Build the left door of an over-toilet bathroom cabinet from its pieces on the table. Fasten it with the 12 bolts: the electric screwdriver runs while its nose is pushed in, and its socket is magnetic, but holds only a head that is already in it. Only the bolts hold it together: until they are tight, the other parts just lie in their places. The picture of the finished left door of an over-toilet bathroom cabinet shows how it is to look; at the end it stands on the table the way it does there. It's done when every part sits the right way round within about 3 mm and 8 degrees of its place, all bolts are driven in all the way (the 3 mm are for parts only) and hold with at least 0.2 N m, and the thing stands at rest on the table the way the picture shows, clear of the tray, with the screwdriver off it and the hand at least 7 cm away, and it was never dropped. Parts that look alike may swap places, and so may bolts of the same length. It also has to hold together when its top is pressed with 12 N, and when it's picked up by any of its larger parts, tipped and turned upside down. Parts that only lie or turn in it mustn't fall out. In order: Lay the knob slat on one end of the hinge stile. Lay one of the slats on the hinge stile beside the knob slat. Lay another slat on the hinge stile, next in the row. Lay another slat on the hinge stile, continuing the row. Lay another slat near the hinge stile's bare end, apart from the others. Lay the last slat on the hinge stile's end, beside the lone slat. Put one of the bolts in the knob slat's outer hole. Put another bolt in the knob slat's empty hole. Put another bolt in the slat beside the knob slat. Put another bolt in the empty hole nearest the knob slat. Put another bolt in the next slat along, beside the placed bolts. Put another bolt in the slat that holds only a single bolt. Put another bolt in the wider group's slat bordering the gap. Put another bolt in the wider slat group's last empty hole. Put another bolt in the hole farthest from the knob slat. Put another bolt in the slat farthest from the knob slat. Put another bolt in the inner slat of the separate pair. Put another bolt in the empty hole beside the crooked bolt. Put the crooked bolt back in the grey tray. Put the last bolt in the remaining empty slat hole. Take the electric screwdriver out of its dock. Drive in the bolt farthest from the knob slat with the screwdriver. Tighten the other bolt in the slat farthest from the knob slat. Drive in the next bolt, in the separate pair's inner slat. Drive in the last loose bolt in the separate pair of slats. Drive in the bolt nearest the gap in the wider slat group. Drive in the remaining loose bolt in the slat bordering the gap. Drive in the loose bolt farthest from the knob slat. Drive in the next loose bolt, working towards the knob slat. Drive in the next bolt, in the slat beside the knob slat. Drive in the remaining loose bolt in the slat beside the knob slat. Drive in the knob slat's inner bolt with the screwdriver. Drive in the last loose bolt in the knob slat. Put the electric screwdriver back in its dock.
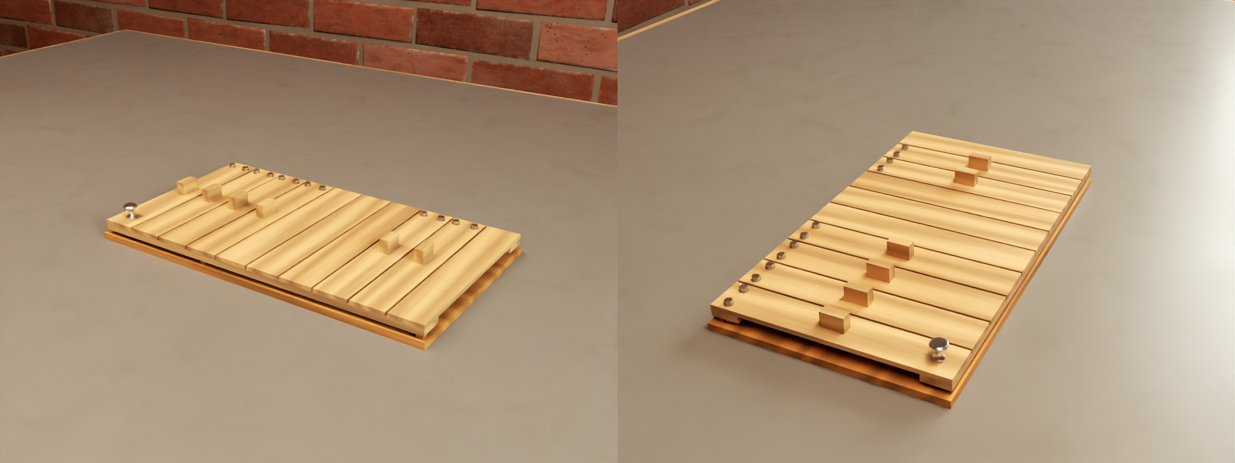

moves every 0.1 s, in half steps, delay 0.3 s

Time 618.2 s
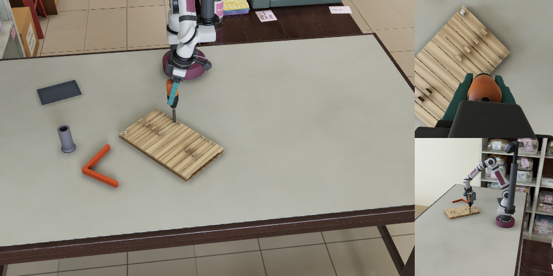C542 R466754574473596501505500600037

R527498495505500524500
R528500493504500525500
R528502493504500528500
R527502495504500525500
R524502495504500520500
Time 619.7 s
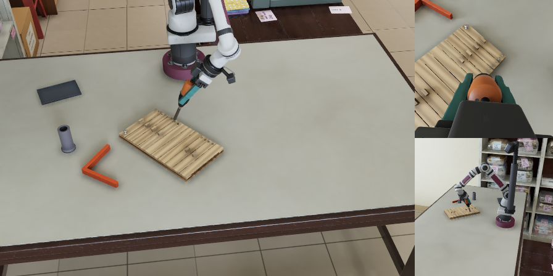C542 R474752573442581507505495600037

R465498514494500471500
R475500510498500479500
R486500503500500489500
hold
hold
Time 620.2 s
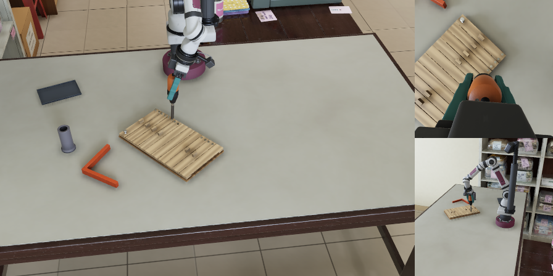C542 R465750576469595502505500600036

hold
hold
hold
hold
R500498500499500499500
hold
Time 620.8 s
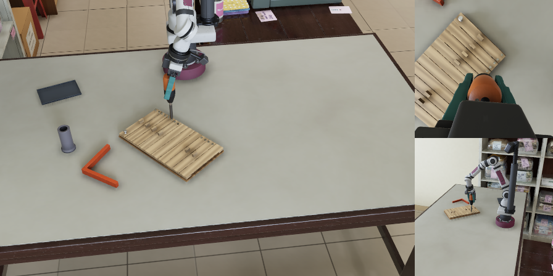C542 R463751577474596502505500600037

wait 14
R499500501
R500502503
R500504503
R501506501
R500506500
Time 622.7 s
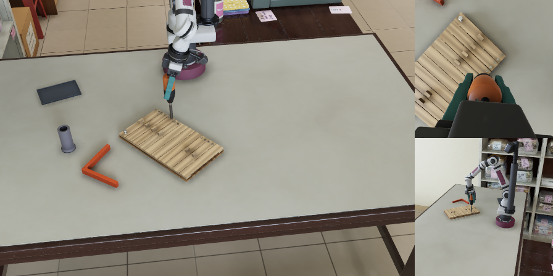C542 R463751577474597501505500600037

R500506500
R500508500
R500510500
R500510500
hold
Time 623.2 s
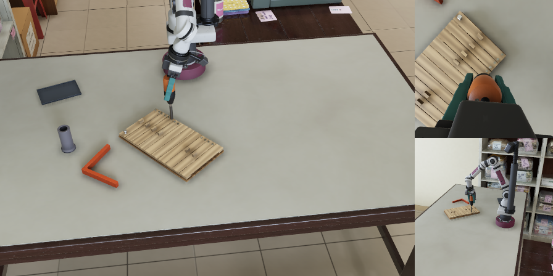C542 R463752577474597501505500600037

R500508503
hold
hold
hold
R500506500
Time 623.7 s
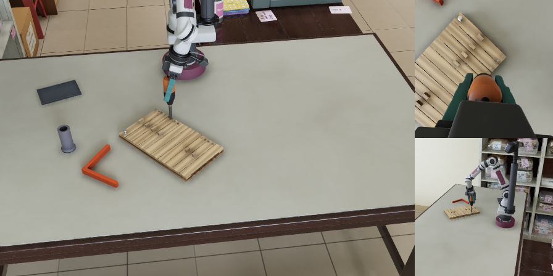C542 R463753577473596501505501600037

hold
hold
hold
hold
hold
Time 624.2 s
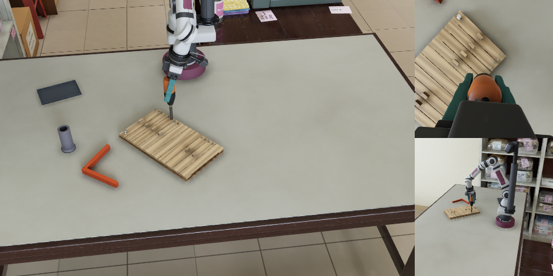C542 R463754577474596501505500600037

hold
hold
hold
hold
hold
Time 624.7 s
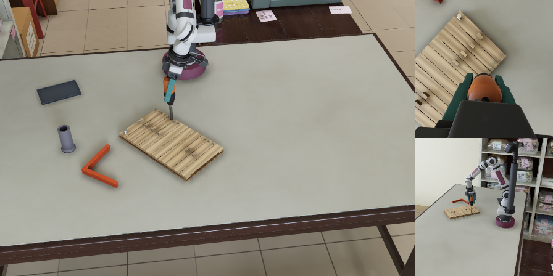C542 R463754577474596501505500600037

hold
hold
hold
hold
hold
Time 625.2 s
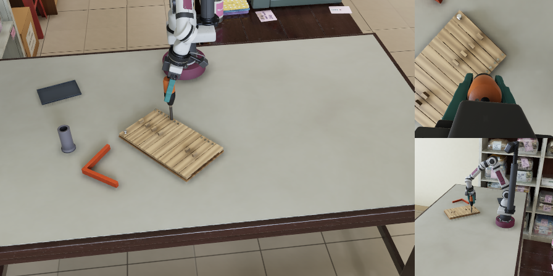C542 R463754577474596501505500600037

R500506500
hold
hold
hold
hold
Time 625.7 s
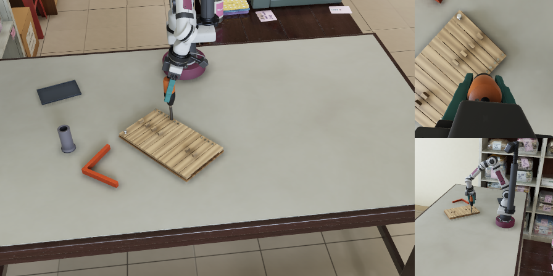C542 R463754577474596501505500600037

hold
R500506500
hold
hold
hold
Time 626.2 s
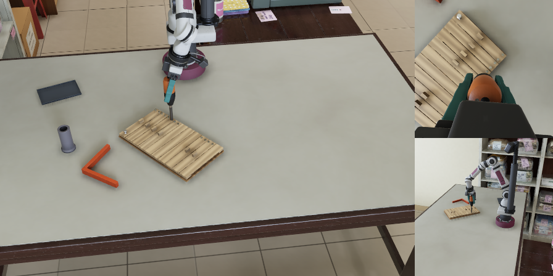C542 R463754577474596501505500600037

hold
R500506500
hold
hold
hold
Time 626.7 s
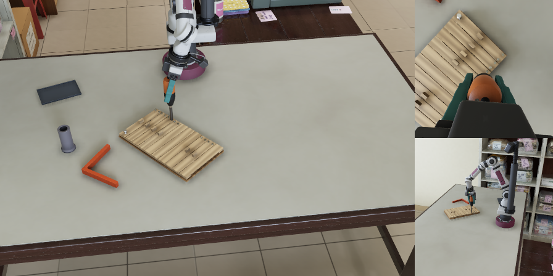C542 R463754577474597501505500600037

hold
hold
hold
R500506500
hold
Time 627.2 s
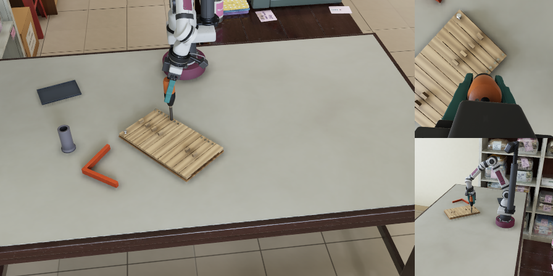C542 R463754577474597501505500600037

hold
hold
hold
hold
R500506500
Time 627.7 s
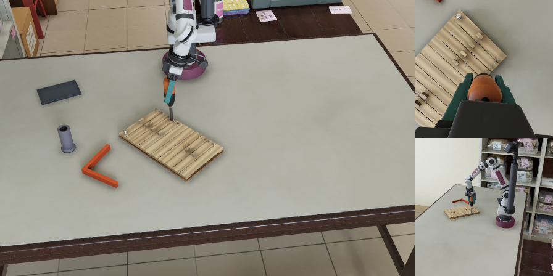C542 R463755577474597501505500600037

hold
hold
R500506500
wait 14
R500504500500500500500
R503498500
R504492498502500504500
R510494498502500513500
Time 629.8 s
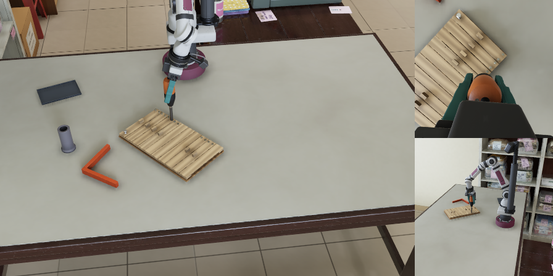C542 R463755577474596501505500600037

R517498496502500518500
R522498496505500524500
R527500495505500524500
R528500493504498525500
R528500493504498525500
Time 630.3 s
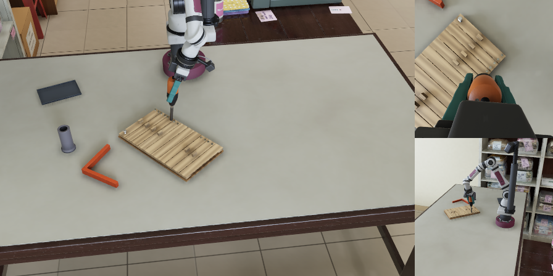C542 R466754576462592504505498600037

R525502493502500524500
R521502495502500521500
R514500497502498513500
R507494498
R499488499499500499500
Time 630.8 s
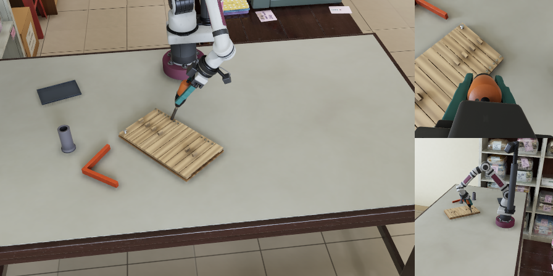C542 R472754575440580508506495600037

R493484502498500493500
R487486505498500490500
R483488506497500486500
R472490510496502478500
R464488513494500468500
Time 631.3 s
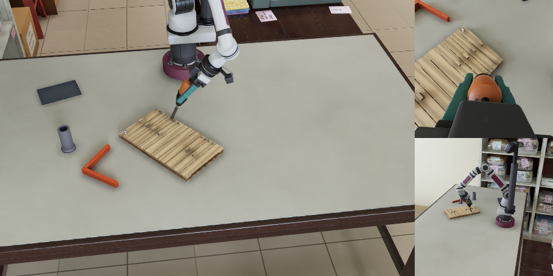C542 R472752575440580507505495600037

R458490516493500464500
R458496516493500466500
R467500513496500475500
R478500509498500485500
R490500505498500493500
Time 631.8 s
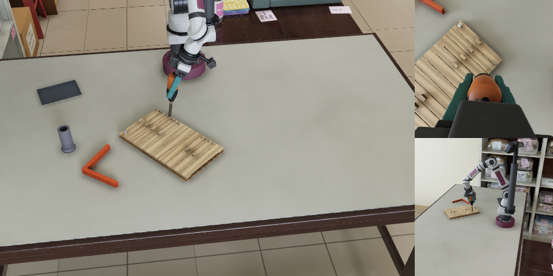C542 R464750578464593503505499600037

R497498500
hold
hold
hold
hold
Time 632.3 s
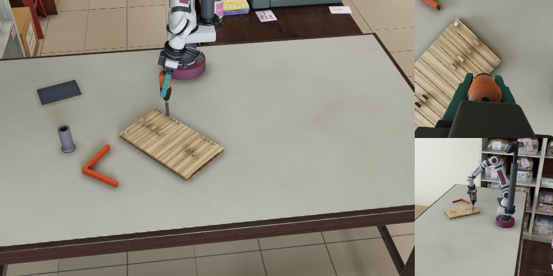C542 R460751580474596501505501600037

hold
hold
hold
hold
hold
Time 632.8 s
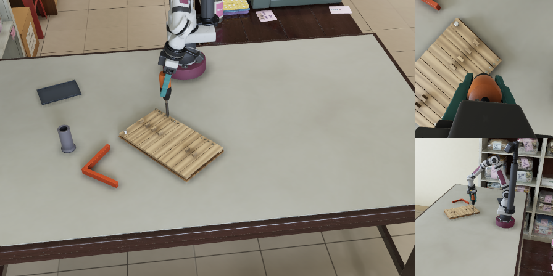C542 R460751580473596501505501600037

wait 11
R500502500
R500506500
R501506501
R501506501
R500506500
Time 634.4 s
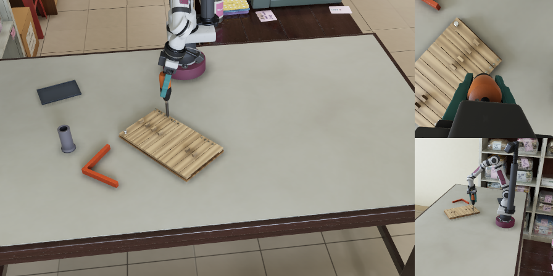C542 R460751580473596501505501600037

R500508500
R500510500
R499510499
hold
R500506500
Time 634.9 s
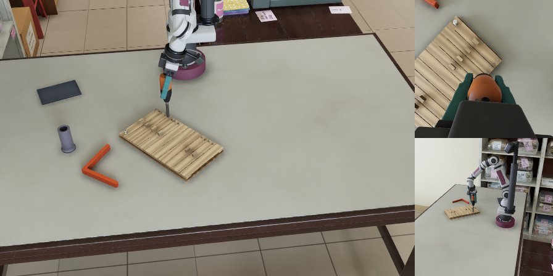C542 R460753580473596501505500600037

hold
hold
hold
hold
hold
